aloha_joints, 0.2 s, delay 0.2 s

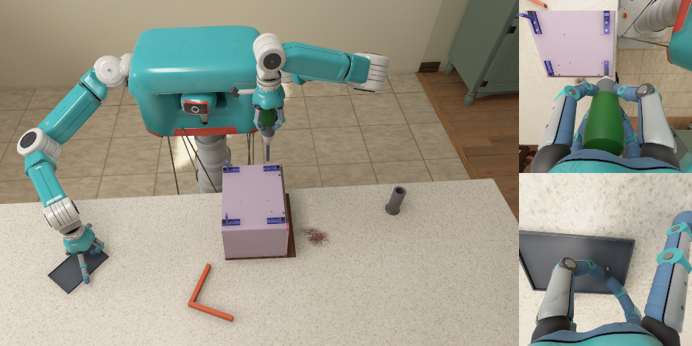R joints 50 53 -43 85 69 -93 -67, 515 -346 13, 0 0 -100, -19 98 0, 9, tips 0 -11 111, 97 0 108, 0 11 111, -95 0 110. L joints 103 66 -52 117 -57 109 -53, 334 204 354, 1 0 -100, -71 -71 -1, 27, tips 0 23 122, 21 0 123, 0 -18 122, -21 0 122. Torso joints 367. Base. Camera 1139 148 1088, -65 2 -76, 5 100 -1
[1.791, 1.154, -0.904, 2.045, -0.997, 1.895, -0.918, 0.22, 0.000, 0.023, 0.122, 0.021, 0.000, 0.123, 0.000, -0.018, 0.122, -0.021, 0.000, 0.122, 0.876, 0.922, -0.743, 1.485, 1.198, -1.631, -1.173, 0.07, 0.000, -0.011, 0.111, 0.097, 0.000, 0.108, 0.000, 0.011, 0.111, -0.095, 0.000, 0.110, 0.367, 0.000, 0.000, 0.000]

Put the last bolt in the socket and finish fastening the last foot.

[1.793, 1.154, -0.903, 2.043, -0.995, 1.897, -0.918, 0.10, 0.000, 0.000, 0.110, -0.019, -0.004, 0.093, 0.002, 0.020, 0.089, 0.016, -0.004, 0.094, 0.859, 0.917, -0.749, 1.478, 1.187, -1.609, -1.183, 0.07, 0.000, -0.011, 0.111, 0.097, 0.000, 0.108, 0.000, 0.011, 0.111, -0.096, 0.000, 0.109, 0.367, 0.000, 0.000, 0.000]
